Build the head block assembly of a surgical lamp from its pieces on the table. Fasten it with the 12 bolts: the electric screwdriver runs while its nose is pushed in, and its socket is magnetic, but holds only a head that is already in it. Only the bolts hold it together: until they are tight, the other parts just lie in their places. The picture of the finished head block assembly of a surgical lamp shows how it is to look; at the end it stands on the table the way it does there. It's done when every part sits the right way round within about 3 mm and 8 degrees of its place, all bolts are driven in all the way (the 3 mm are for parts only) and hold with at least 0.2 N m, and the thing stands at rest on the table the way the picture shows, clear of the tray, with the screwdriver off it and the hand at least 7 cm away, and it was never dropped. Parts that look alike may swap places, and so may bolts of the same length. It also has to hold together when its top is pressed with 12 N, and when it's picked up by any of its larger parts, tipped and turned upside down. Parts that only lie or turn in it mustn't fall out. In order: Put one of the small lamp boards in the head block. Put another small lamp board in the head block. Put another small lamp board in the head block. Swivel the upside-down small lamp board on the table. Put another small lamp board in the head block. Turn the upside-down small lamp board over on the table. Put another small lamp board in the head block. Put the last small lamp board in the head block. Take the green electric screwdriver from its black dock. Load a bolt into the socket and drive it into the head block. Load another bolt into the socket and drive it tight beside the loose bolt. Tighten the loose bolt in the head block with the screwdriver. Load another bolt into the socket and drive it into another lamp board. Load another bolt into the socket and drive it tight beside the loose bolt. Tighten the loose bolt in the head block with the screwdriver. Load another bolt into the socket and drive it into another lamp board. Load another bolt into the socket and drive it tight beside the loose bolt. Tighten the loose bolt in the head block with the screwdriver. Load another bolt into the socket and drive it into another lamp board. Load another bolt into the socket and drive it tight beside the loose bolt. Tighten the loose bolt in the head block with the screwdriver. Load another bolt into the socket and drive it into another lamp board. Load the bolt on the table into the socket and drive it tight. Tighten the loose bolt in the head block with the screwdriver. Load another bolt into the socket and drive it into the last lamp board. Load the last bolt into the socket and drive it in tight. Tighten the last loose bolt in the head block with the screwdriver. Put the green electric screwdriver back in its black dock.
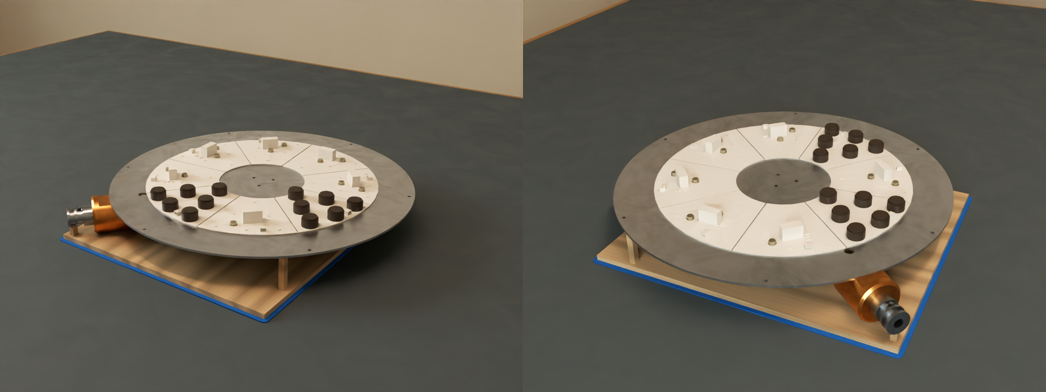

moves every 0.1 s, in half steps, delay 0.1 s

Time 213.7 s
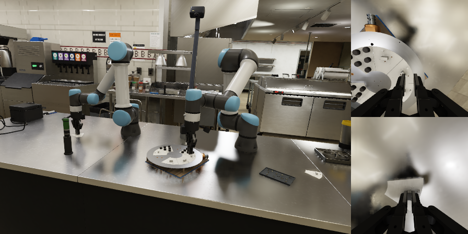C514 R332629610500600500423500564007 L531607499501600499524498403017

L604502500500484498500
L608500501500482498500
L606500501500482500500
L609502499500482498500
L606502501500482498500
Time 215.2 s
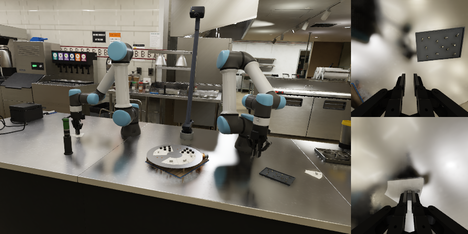C514 R332630610500600500423500564007 L613609501500600499566500425017

L610502504500482498500
L610504504500482498500
L607504499500482498500
L605504498500484498500
L604502500501484496500
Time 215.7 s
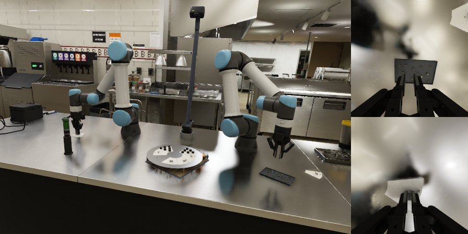C514 R332630610500600500423500564007 L642609502499600499578500437017

L604502502501482496500
L604500502500482498500
L606502501500482498500
L607502499500482498500
L604506500500482498500
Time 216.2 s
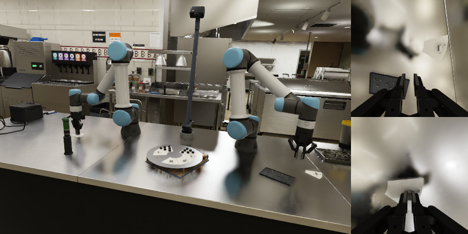C514 R332630610500600500423500564007 L670610502500600500587500450017

L602512502500482498500
L582528502500486498500
L555544502500492498500
L528546502500496498500
L508536500
